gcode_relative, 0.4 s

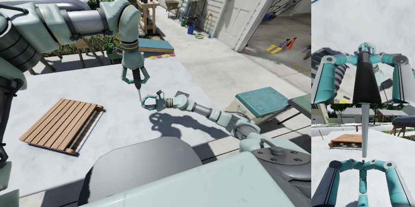R 501 -43 867, 33 93 -14, 79 -35 -50, 0, tips 0 -7 133, 6 5 133, -7 4 133. L 505 -39 1035, 0 -1 -100, 97 -24 1, 27, tips 0 24 132, 17 -9 132, -20 -10 132. Base. Head -15 50. Camera 100 -22 1352, 61 -16 -77, -26 -97 0

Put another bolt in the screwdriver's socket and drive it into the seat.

T2 G91 G1 X3.2 Y14.4 Z1.5 A-4.5 B1.0 C-10.5 S12.4
